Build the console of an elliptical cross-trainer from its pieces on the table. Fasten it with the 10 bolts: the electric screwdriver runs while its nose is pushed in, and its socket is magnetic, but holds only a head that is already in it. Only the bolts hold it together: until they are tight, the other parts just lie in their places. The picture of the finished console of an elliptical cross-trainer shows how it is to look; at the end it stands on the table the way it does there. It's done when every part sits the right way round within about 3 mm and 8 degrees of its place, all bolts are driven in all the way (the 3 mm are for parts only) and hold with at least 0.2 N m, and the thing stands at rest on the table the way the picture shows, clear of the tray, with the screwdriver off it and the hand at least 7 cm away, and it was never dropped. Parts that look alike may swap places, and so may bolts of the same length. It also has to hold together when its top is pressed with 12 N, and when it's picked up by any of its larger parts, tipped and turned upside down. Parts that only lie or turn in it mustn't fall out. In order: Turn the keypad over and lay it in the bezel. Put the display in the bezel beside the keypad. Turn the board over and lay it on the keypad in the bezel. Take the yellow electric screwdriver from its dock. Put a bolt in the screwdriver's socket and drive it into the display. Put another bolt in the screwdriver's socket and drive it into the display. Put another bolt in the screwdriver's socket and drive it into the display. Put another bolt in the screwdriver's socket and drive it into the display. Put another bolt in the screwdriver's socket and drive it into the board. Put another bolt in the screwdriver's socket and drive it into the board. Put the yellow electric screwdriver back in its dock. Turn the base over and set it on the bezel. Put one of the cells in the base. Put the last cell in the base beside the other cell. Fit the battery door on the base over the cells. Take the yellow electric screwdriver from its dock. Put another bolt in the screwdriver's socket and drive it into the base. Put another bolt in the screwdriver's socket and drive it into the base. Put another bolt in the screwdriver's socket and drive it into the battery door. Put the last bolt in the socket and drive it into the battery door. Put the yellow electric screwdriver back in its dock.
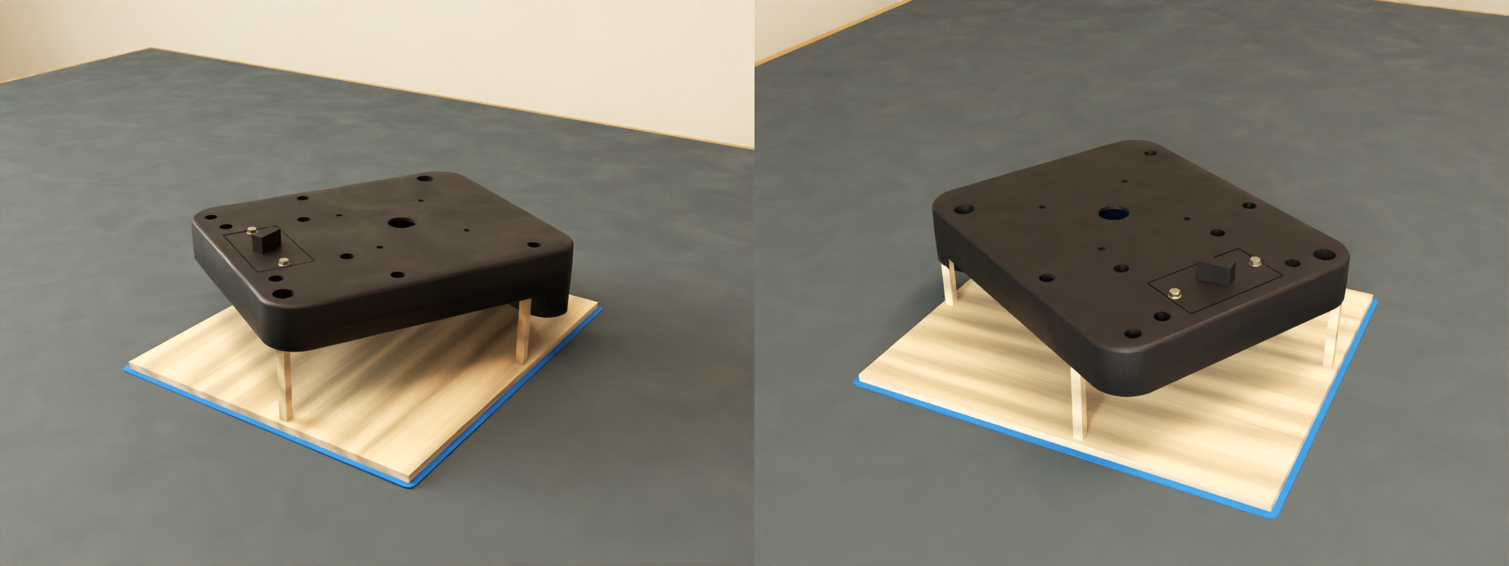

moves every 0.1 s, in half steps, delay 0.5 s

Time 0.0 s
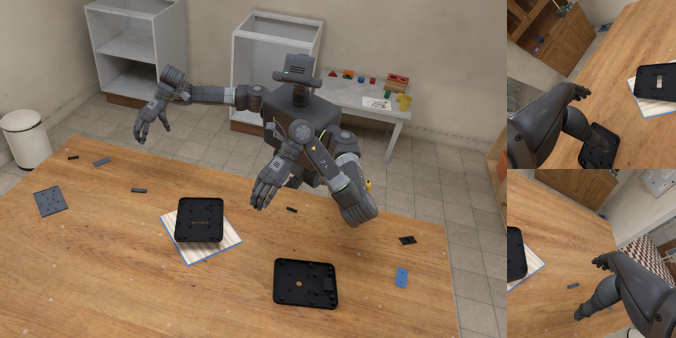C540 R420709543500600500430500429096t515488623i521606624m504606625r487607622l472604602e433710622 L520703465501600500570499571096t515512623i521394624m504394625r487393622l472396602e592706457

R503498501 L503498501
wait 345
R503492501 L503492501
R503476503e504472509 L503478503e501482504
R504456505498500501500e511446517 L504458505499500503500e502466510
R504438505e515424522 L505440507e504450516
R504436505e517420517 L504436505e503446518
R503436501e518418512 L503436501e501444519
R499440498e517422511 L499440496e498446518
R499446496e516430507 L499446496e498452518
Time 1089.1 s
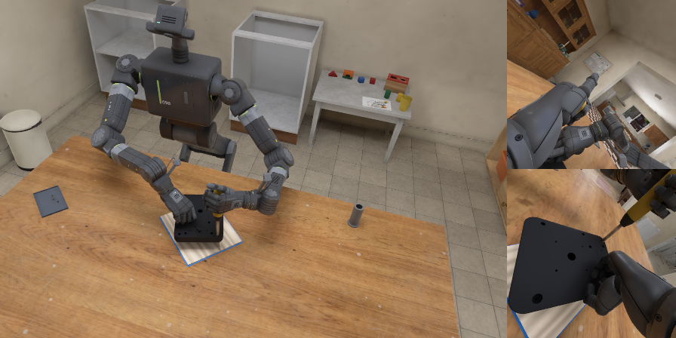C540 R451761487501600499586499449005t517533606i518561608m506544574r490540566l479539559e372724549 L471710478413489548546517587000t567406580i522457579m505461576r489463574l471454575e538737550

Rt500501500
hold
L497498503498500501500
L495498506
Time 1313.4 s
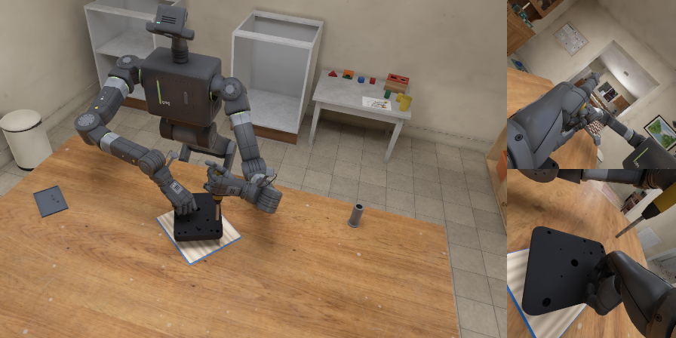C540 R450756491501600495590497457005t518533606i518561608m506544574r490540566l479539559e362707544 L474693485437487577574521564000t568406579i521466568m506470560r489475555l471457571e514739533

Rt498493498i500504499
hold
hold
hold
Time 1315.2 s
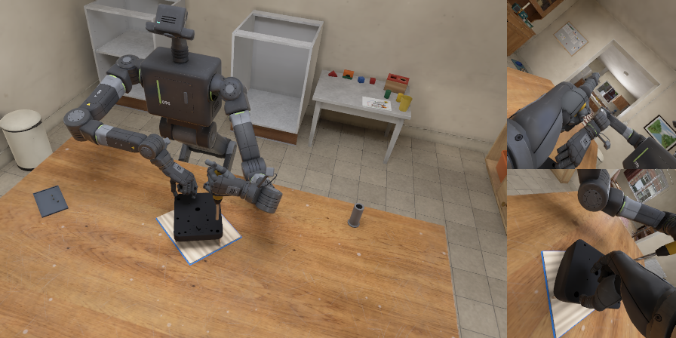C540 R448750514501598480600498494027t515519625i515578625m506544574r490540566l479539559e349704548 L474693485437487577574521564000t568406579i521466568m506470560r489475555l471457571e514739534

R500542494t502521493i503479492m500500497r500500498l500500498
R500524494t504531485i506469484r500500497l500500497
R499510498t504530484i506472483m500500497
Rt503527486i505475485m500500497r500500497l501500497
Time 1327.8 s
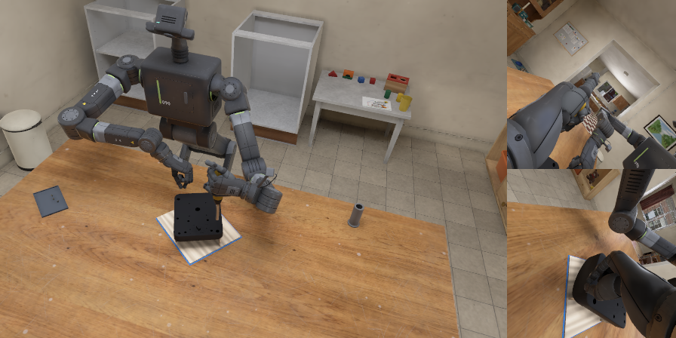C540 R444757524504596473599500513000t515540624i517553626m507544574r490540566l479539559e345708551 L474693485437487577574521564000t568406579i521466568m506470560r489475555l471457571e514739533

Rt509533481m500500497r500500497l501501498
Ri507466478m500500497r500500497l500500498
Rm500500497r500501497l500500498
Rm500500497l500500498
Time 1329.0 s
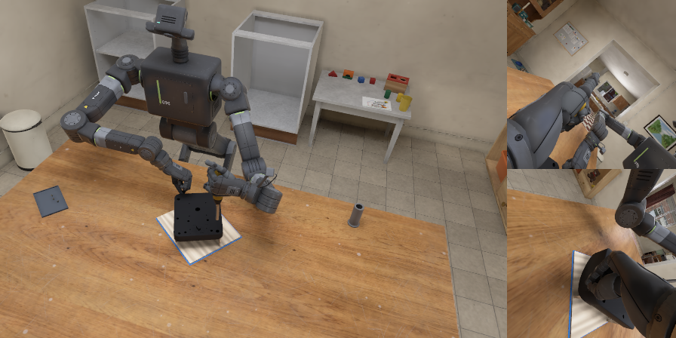C540 R445762522504596474599500513000t510545622i518549625m507545563r490541557l479541551e346711551 L474693485437487577574521564000t568406579i521466568m506470560r489475555l471457571e514739533

Ri506473481
Rt510520488i504485489
hold
hold
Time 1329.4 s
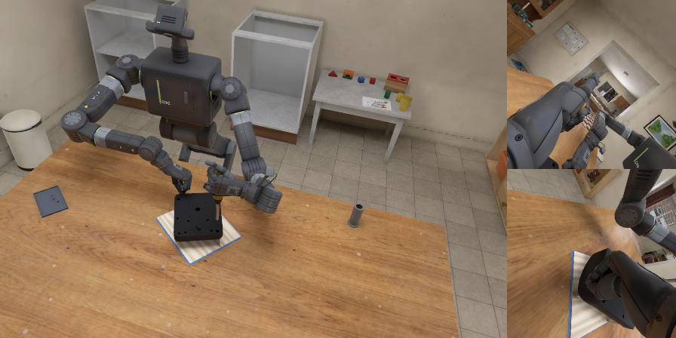C540 R444762522504596474599500513000t510545622i518548625m507545562r490543556l478542551e345711551 L474693485437487577574521564000t568406579i521466568m506470560r489475555l471457571e514739533

hold
hold
hold
hold
hold
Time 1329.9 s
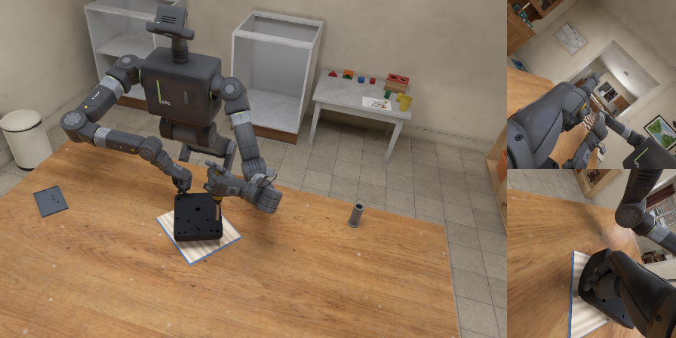C540 R445762522504596473599500513000t509556617i520534618m507546562r490543556l478542551e345711551 L474693485437487577574521564000t568406579i521466568m506470560r489475555l471457571e514739533

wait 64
R499496504
R500496508
R501496512t509514493i502490493m500500502r500499501l500500501
R502498514t507497502i499506502m500499503r500499502l501498503
Rt505481506i496523507m500496508r500498505l501498505
R500498506t505478506i496526507m500498507r500498509l501498507
hold
Rt506484505m500501506l500500504
R499498502t505493502m500500502
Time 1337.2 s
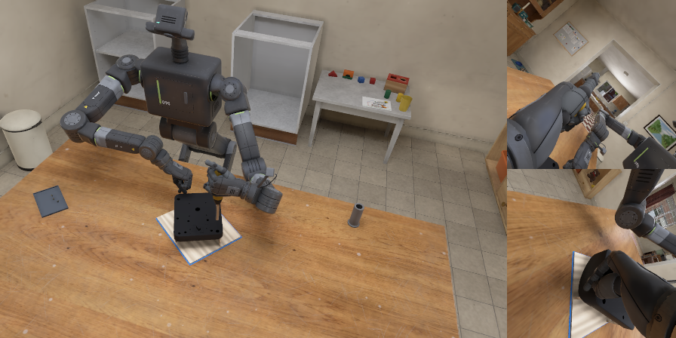C540 R445762523504596473599500513000t509554618i520536618m507546563r490542557l478541552e345711551 L474693485437487577574521564000t568406579i521466568m506470560r489475555l471457571e514739533

Rm500500502
Rm500500501
hold
hold
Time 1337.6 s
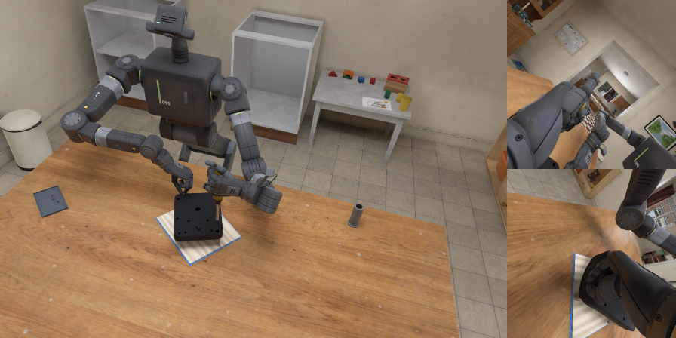C540 R445762524504596473599500513002t513534623i516560625m507543571r490540565l479539559e345711552 L474693485437487577574521564000t568406579i521466568m506470560r489475555l471457571e514739533

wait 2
R498498501t500503500i500497500
R499498498t501506498i501494498l500500499
R500498494t502519494i503482493m500500497r500500498l500500498
R502496491t503529487i505473486r500500497l501500497
R500496494t503528486i505474486m500500497r500500497
R499496496t503524488i505477488m500500497r500500497l501501497
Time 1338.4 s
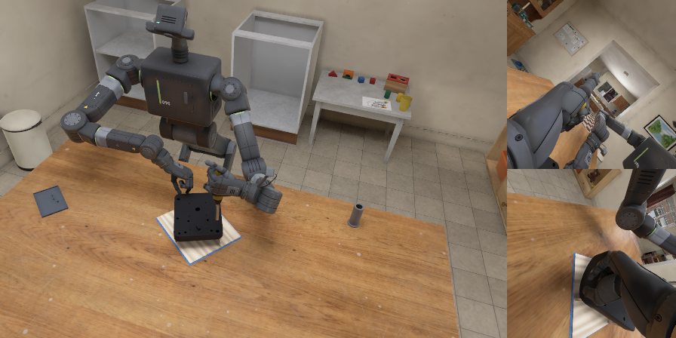C540 R445762524504596473599500513005t515533624i516561625m507543574r490540566l479539560e345711552 L474693485437487577574521564000t568406579i521466568m506470560r489475555l471457571e514739533

R500498500t503522489i504479489m500500497r500500497
Rt500492503i499508503m500499503r500500502l500499502
Rm499500506r500501504
hold
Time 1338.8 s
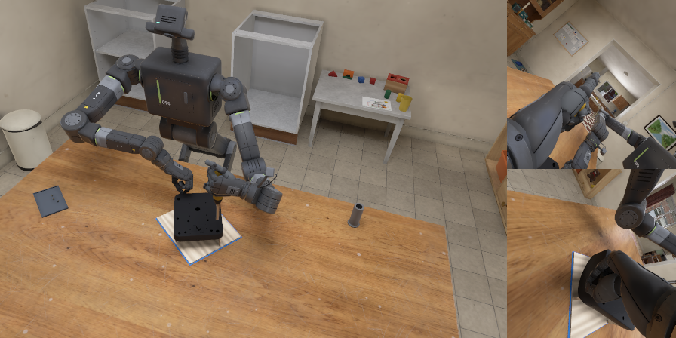C540 R445762522504596473599500513000t516543621i517551622m507544571r490540563l479539557e346711551 L474693485437487577574521564000t568406579i521466568m506470560r489475555l471457571e514739533

Ri499503501m500501502r500500502l500500502
hold
hold
hold
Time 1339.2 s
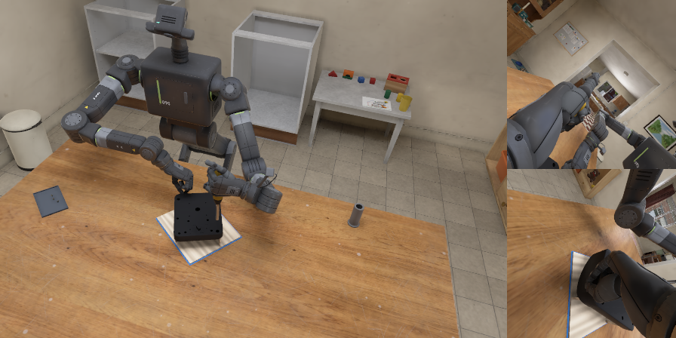C540 R446762522504596473599500513000t515538624i516556625m506543572r490540564l479539557e346711551 L474693485437487577574521564000t568406579i521466568m506470560r489475555l471457571e514739533

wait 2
R498498501
R499498498
R499498496
hold
R499498498
R501498498
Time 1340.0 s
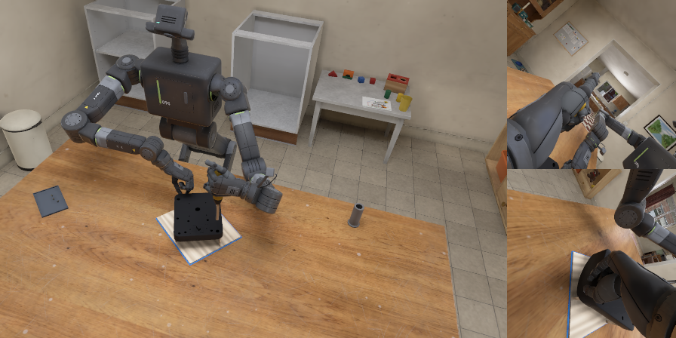C540 R446762522504596473599500513002t515535624i516559626m506544574r490540566l479539559e346711551 L474693485437487577574521564000t568406579i521466568m506470560r489475555l471457571e514739533

R501498496
R501498496
R499498502t499500500
Rt498500500
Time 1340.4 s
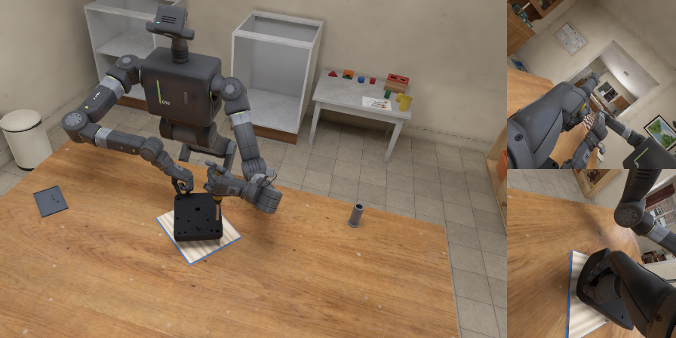C540 R446762521504596473599500513002t515535624i516559626m506544574r490540566l479539559e347711551 L474693485437487577574521564000t568406579i521466568m506470560r489475555l471457571e514739533

hold
hold
hold
hold
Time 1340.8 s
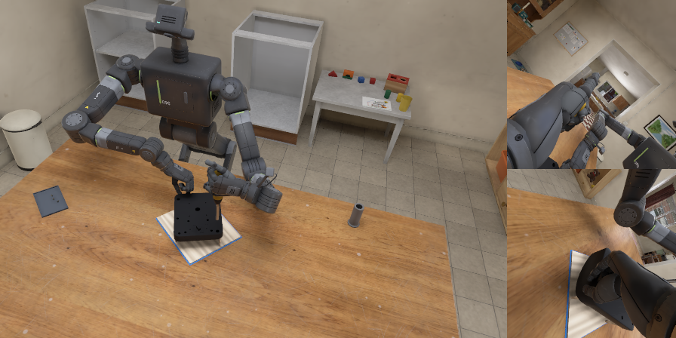C540 R446762521504596473599500514002t516535625i516558626m506544574r490540566l479539559e347711551 L474693485437487577574521564000t568406579i521466568m506470560r489475555l471457571e514739533

Rt498500499
hold
hold
hold
hold
Rt497500500
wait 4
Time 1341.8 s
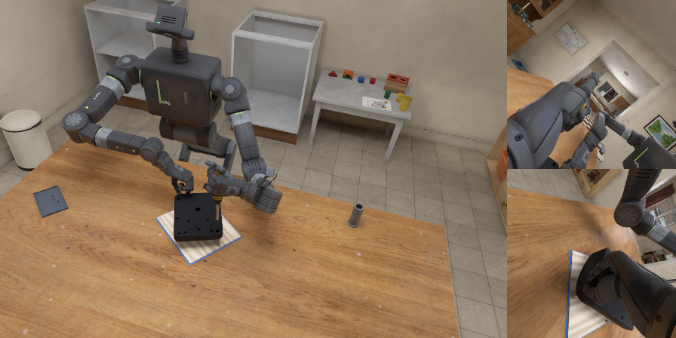C540 R446762521504596473599500513002t515535624i516559626m506544574r490540566l479539559e347711551 L474693485437487577574521564000t568406579i521466568m506470560r489475555l471457571e514739533

Rt497500501
hold
hold
Rt497500500
R498498501
hold
hold
Rt497499499
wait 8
Rt496499500
hold
hold
hold
hold
hold
hold
R499496498t496499501
hold
hold
hold
R499498498
R499498496
Rt495499499
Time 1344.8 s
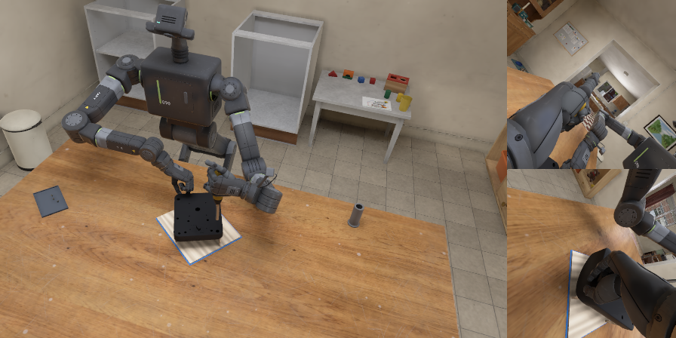C540 R446762521504596474599500513002t515535625i516559626m506544574r490540566l479539559e347711551 L474693485437487577574521564000t568406579i521466568m506470560r489475555l471457571e514739533

hold
hold
R499498498
hold
hold
Rt494499500
hold
Re506536513
Rt494500499
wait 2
Rt493500500
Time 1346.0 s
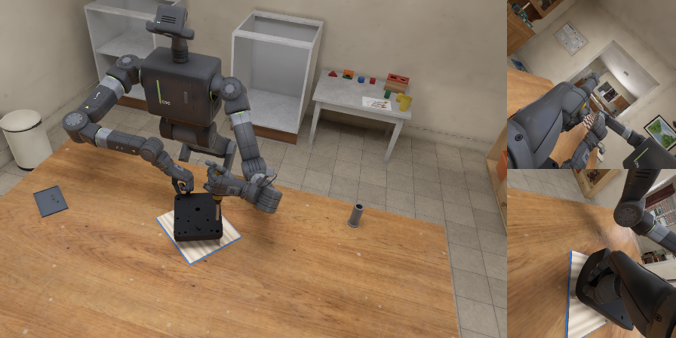C540 R446762521504596474599500513002t516534624i516558626m506544574r490540566l479539559e347711551 L474693485437487577574521564000t568406579i521466568m506470560r489475555l471457571e514739533

hold
Ri500501500
Ri500501499
hold
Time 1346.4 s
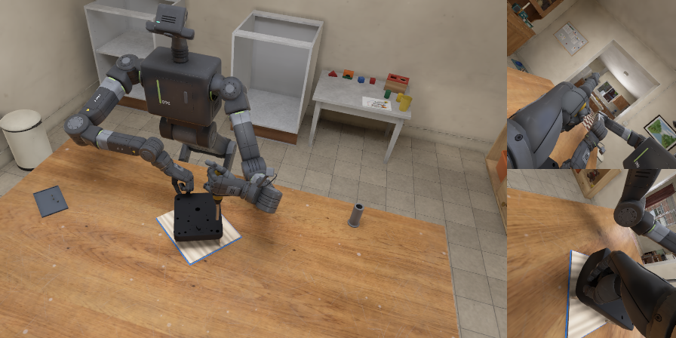C540 R446762521504596474599500513002t516535625i516559626m506544574r490540566l479539559e348715552 L474693485437487577574521564000t568406579i521466568m506470560r489475555l471457571e514739533

hold
Rt495501499i500502500
Rt499507498i501495499m500500499r500500499l500500499
Rt500514495i502488496m500500497r500500497l500500498
Rt501522491i503481492l501500497
R500498500m500500497r500500497
R500496500t500513495i502489496m500500497r500500497l501501497
R499496498t500512495i502490496m500500497
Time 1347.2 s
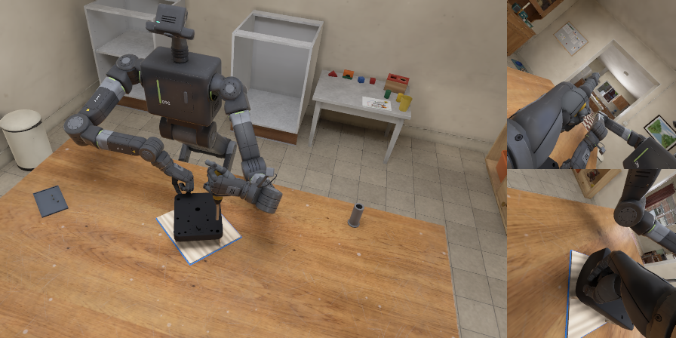C540 R446762521503596474599500513001t516535624i516559624m506544574r490540566l479539559e348715552 L474693485437487577574521564000t568406579i521466568m506470560r489475555l471457571e514739533

Rt499510496i501491497m500500497r500500497l500500498
Rt499506498i501495498m500500497l500500498
R499498498t498499500i500501500m500500497r500501497l500500498
Rt498493502i499507502m500500497l500501499
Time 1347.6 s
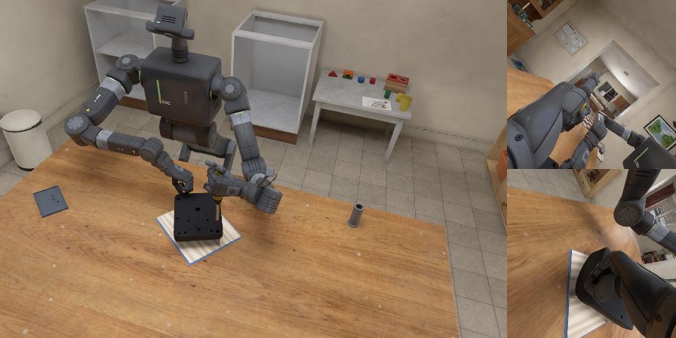C540 R446762520504596473599500513000t517543622i517552623m507544570r490540562l479539556e348715552 L474693485437487577574521564000t568406579i521466568m506470560r489475555l471457571e514739533

Rm500500501r500501501l500501501
R499498498t498497501i499504502m500499504r500500504l500500503
Rt498503499i500499500m500500503r500500503
Rt498504499m500500499r500501499l500501500
